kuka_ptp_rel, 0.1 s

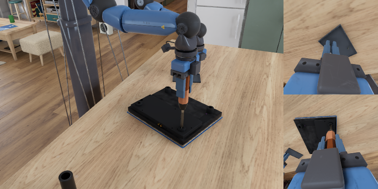R joints -2 30 63 0 -93 6, 616 -198 208, 1 0 -100, -8 -100 0, 31. L joints 10 7 66 0 -73 -31, 453 280 39, 1 -1 -100, -35 -94 1, 9. Torso joints 840. Base. Camera 923 -855 638, -51 69 -52, 82 58 -4

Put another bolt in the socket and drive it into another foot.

R: PTP_REL {A1 0.01, A2 0.09, A3 -0.75, A4 0.00, A5 0.66, A6 -0.01}
R: GRIP(0.0)
L: GRIP(9.6)
